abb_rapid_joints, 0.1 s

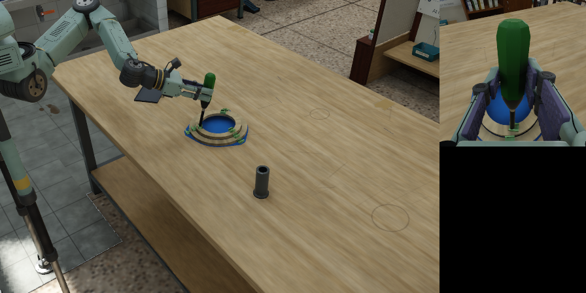R joints -30 108 92 134 149 72 -96, 703 -311 171, 83 -42 -38, -46 -89 -3, 33. Torso joints 577. Base. Camera -43 -1311 927, 49 61 -62, 78 -63 0
MoveAbsJ [-30.2,107.8,92.4,134.0,149.4,71.5,-96.1], vmax, fine, tool0;
g_MoveTo 33.3;
Set_torso [577.0];
Set_base [0.0,0.0,0.0];

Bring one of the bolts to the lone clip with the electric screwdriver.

MoveAbsJ [-29.9,107.6,92.5,133.5,149.4,71.3,-95.9], vmax, fine, tool0;
g_MoveTo 20.3;
